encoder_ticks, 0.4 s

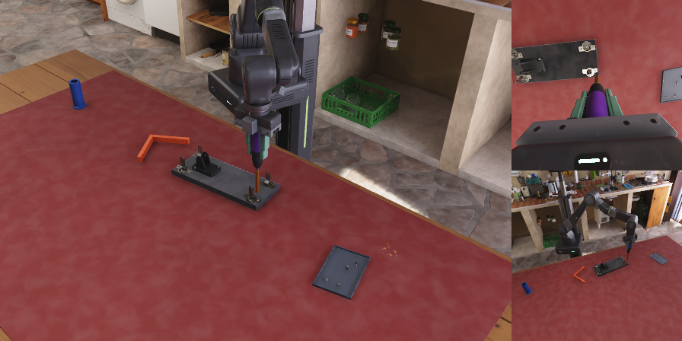R joints -69 53 52 0 75 43, 357 585 190, 0 0 -100, -43 90 0, 30. Torso joints 438. Base. Camera 938 1596 971, -40 -70 -59, -87 50 0
1265,2654,2635,2046,2902,2538,30,438,0,0,2048

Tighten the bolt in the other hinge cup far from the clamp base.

1267,2659,2642,2048,2887,2535,0,438,0,0,2048
